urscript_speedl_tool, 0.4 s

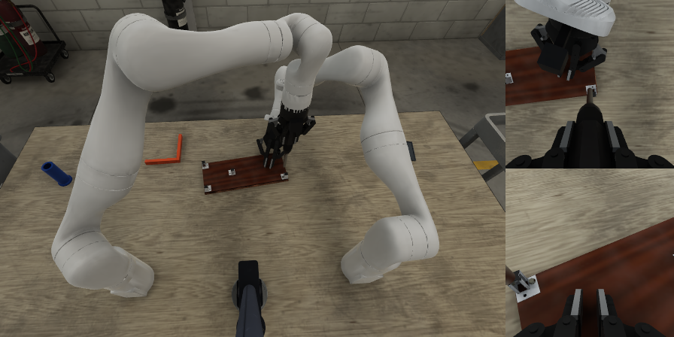R 62 774 537, -23 61 -75, -96 0 29, 13. L 112 592 502, 0 100 0, 100 0 5, 28. Camera 813, 0 84 55, 100 0 0

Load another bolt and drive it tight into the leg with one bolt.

speedl(in_tool([0.000, 0.000, 0.000, 0.00, 0.00, 0.00]), a=5) # right
rq_move(216) # right
speedl(in_tool([-0.001, 0.009, 0.025, 0.02, -0.01, 0.01]), a=5) # left
rq_move(255) # left
